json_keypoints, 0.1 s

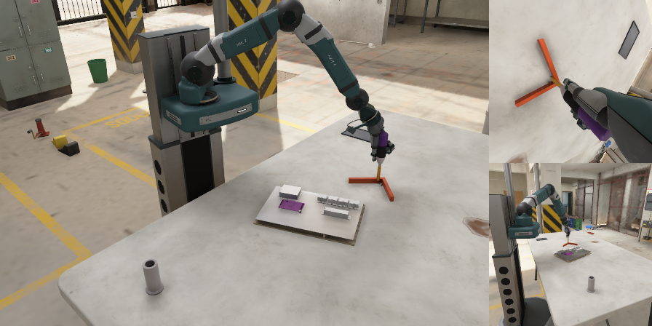R 512 496 141, 85 13 -51, -48 62 -63, 0, tips 71 92 78, 22 53 87, 5 43 73. Base. Camera 1281 -623 815, -74 48 -48, 56 83 -4
{"arm": {"points": [409.9, 480.3, 202.7, 516.4, 490.2, 147.4, 506.9, 502.6, 134.9], "thumb": [71.5, 92.3, 78.2], "index": [22.0, 52.7, 86.6], "middle": [4.7, 43.0, 72.9]}, "base": [0.0, 0.0, 0.000]}

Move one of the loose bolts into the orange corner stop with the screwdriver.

{"arm": {"points": [409.2, 481.2, 201.9, 515.4, 491.4, 146.0, 505.8, 503.7, 133.5], "thumb": [64.5, 95.5, 79.4], "index": [22.1, 50.2, 81.7], "middle": [4.9, 44.4, 67.9]}, "base": [0.1, 0.0, 0.001]}
